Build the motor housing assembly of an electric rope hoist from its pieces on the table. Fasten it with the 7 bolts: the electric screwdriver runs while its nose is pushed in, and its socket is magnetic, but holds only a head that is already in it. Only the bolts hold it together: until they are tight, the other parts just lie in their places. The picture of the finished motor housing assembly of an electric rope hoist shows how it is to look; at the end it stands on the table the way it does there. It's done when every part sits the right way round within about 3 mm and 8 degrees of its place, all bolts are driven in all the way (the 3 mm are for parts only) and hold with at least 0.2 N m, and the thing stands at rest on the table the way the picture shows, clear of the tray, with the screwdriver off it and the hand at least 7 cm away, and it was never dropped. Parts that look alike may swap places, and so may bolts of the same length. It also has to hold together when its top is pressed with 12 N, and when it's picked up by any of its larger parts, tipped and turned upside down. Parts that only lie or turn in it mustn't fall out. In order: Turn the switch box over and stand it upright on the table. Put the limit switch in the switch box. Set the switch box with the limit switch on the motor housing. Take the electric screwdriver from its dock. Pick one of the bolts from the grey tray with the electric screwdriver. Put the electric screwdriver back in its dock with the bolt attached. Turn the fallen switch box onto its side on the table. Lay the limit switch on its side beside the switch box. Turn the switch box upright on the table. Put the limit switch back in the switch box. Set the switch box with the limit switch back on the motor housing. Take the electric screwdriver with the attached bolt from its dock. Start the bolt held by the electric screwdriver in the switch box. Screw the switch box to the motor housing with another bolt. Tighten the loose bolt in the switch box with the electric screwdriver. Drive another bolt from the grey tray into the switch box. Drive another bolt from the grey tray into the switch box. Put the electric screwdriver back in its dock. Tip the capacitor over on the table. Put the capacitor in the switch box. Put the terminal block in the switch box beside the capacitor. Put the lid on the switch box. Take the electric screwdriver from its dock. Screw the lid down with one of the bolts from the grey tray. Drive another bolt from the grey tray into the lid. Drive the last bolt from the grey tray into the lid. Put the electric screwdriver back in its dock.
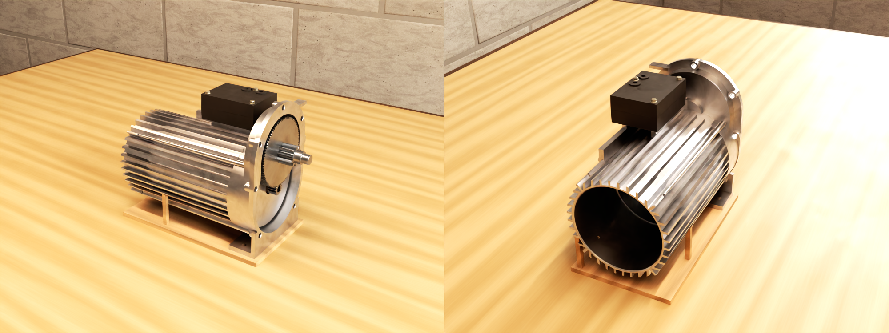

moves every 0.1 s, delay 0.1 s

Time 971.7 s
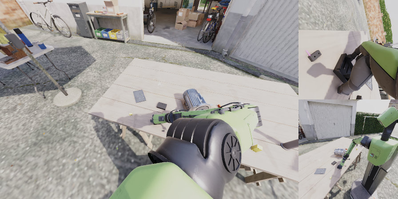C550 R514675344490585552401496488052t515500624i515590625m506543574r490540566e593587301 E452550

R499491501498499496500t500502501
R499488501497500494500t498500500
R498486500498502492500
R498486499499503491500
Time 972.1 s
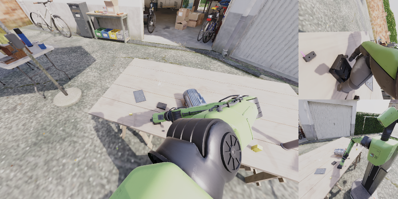C550 R514672344494587549401500487048t516504625i515591625m506543574r490540566e591580308 E452550

R498485499501504492500
R498484500502505492500
R498483500503505492500
R499483500504505493500
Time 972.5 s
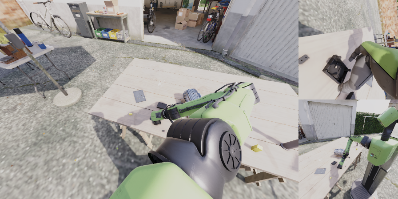C550 R513665344508587549401513494049t515503624i515591625m506543574r490540566e588572317 E452550

R500489499503503495500
R500496499
R500499500500500500500
hold
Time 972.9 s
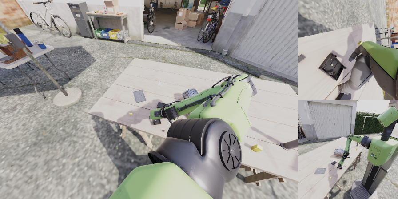C550 R514661344517584552402521499049t515503624i515591625m506543574r490540566e586569321 E452550

hold
hold
hold
hold
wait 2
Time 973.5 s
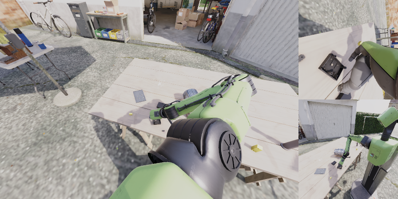C550 R513661344517584552402520499049t515503624i515591625m506543574r490540566e585568322 E452550

hold
hold
hold
hold
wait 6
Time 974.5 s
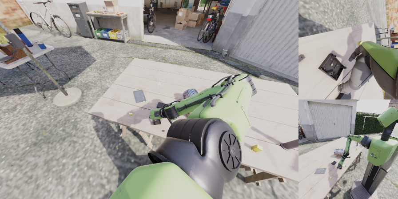C550 R513661344517584552402520499049t515503624i515591625m506543574r490540566e585568322 E452550

hold
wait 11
Rt500497500i500504500
Rt500492501i500509500
Rt500488500i500512499
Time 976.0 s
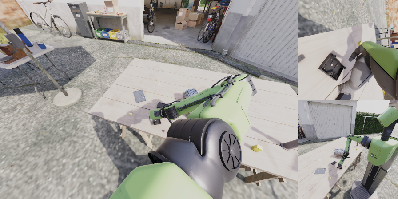C550 R513661344517584552402520499050t515502624i515592625m506543574r490540566e585568322 E452550

Rt500489498i501510498
hold
hold
Ri500502499
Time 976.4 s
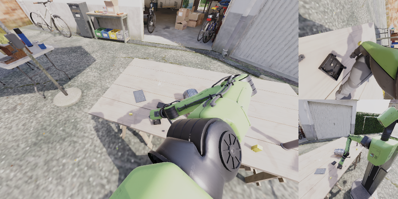C550 R513661344517584552402520499069t515489623i515604624m506543574r490540566e585568322 E452550

hold
hold
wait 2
R500500500t500502501i499500500
R500500502500502501500t500515501i500492500
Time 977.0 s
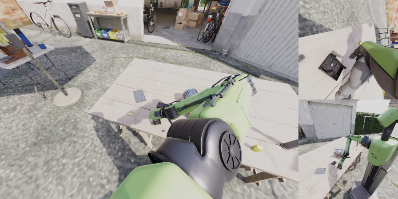C550 R513661344517584552402520499069t515488623i515601625m506543574r490540566e585568322 E452550

R499499505500506503500t500516499i500489500
R499498508500510504500t500512497i500490496
R499498511499513506500t500508492i500489487
R498499513499515507500t501511486i501488483
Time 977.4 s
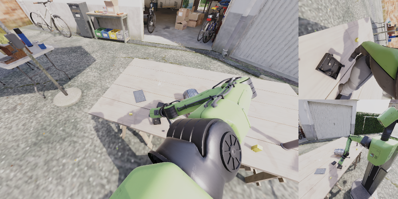C550 R513660346518585549402516510046t515505622i515588623m506543574r490540566e586570320 E452550

R498499513500515507500t501511486i501490487
R498498512499515508500t501512491i501490495
R498498511499515508500t501511496i501490499
R497499511499515508500t501511499i501495500
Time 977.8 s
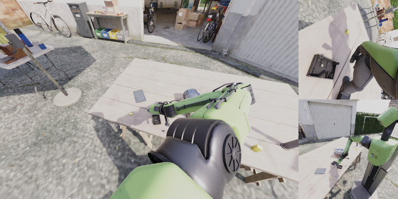C550 R512660352519588543405505532023t517520607i517572608m506543574r490540566e587575317 E452550

R497499511499515508500i501495500
R497499511499514508500t499497500i500497499m500500499
R497500510499514509500t500503497i502490496m500500497r500501498
R496500510499514509500t501512494i503484492m500500497r500500497
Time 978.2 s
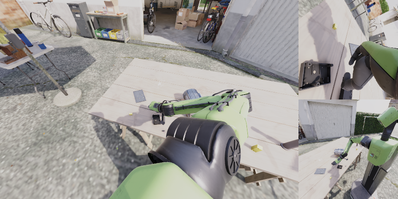C550 R511659356517591537415494552014t517526606i517566607m506543574r490540566e588581314 E452550

R496500510499514509500t502516494i503484493m500500497r500500497
R496499509498514509500t502510497i501494498m500500497r500500497
R495499509498514509500t499491505i497513507m500500502r500500503
R494500509498514509500t499490505m500500504
